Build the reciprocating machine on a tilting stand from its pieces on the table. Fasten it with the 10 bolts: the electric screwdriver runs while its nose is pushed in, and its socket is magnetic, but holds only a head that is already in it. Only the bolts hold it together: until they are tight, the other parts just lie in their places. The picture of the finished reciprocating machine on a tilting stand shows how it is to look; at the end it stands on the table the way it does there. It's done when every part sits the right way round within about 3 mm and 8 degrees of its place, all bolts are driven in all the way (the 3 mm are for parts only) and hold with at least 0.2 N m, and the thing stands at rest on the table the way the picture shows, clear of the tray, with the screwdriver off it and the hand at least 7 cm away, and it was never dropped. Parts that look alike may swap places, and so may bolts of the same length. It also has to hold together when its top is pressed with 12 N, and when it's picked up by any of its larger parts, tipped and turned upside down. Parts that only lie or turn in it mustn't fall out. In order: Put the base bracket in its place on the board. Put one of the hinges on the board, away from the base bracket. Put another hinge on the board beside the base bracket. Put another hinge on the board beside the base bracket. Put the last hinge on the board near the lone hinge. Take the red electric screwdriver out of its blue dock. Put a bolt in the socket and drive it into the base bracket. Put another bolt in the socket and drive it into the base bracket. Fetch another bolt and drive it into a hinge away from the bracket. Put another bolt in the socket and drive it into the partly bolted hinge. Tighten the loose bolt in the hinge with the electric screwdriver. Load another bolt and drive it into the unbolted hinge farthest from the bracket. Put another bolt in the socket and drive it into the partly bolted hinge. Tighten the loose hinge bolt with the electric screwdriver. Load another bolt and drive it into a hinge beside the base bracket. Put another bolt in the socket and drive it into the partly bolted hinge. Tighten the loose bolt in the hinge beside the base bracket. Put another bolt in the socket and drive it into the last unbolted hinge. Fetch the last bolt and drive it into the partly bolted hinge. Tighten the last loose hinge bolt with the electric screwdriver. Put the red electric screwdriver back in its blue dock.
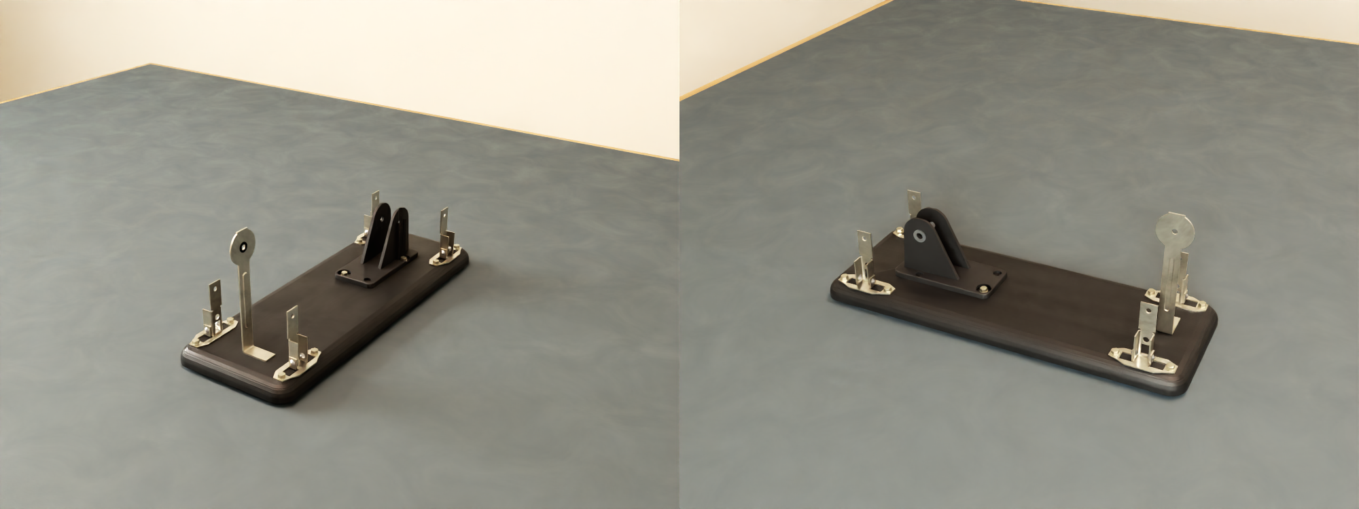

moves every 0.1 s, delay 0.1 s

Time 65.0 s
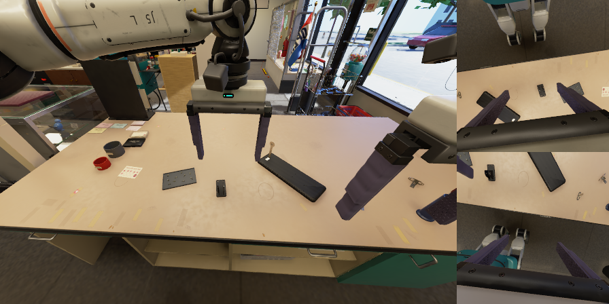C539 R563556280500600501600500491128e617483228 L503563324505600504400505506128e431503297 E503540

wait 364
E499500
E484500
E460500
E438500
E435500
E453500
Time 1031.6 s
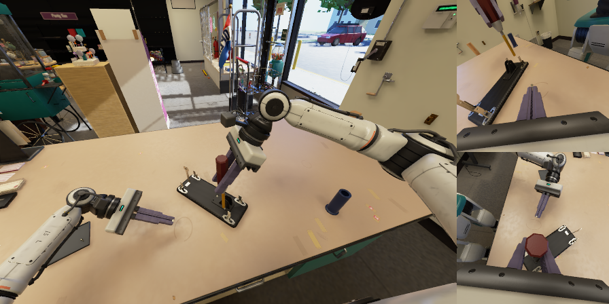C539 R493591321451586487477502597030e595549309 L456632317587549506494523403001e396590239 E486540

L545497505488495484500
L537497505490496487500
L529498504493497490500
L521498502495498493500
L513498501497499495500
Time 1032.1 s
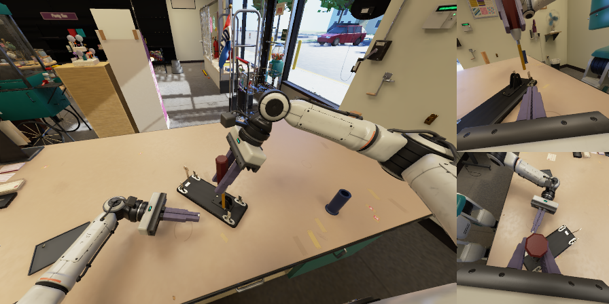C539 R493591321451586487477502597030e595549309 L478630319596526506505504400001e410598243 E486540

L505499501
hold
L500500500
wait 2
L500500500499500500500
R500499500
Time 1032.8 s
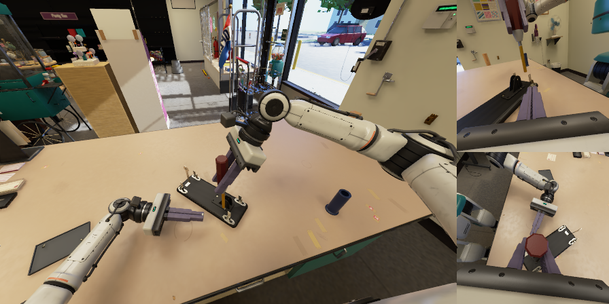C539 R493591321451586487477502597030e595549309 L480630319597523506505502400001e412599243 E486540

L500500499500500500500
hold
hold
hold
hold
R492496498
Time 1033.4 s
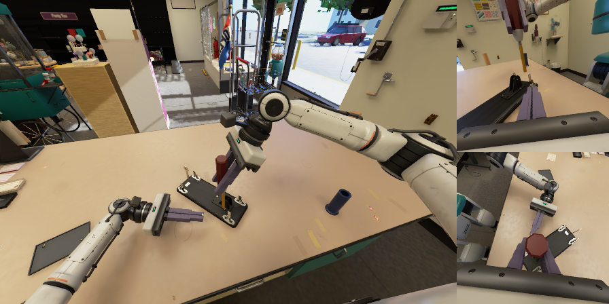C539 R493591321451586487477502597030e595549309 L480630319597523506506502400001e412599243 E486540

R480491494
R470487492
R465484490
R470490491e474492509
R480502495
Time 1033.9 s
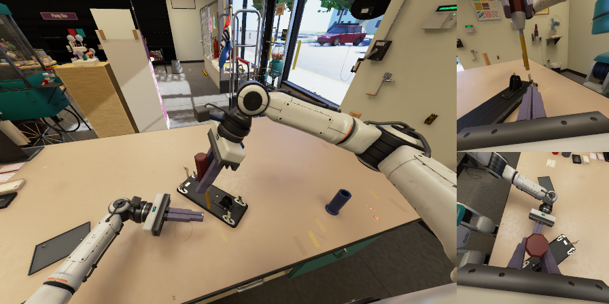C539 R481586318452586486477502597030e584548313 L480630319597523506505502400001e412599243 E486540

R490510498
R497513499
R500509499
hold
hold
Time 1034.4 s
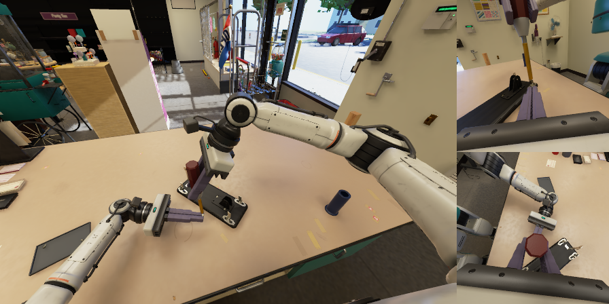C539 R475592316451586487477502597030e580550314 L480631319597523506505502400001e412599243 E486540

hold
hold
hold
hold
hold
hold
R500499500
hold
hold
R500499500
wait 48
L500500500500500500508
L500497500
L500494500
L500493500
L500494500
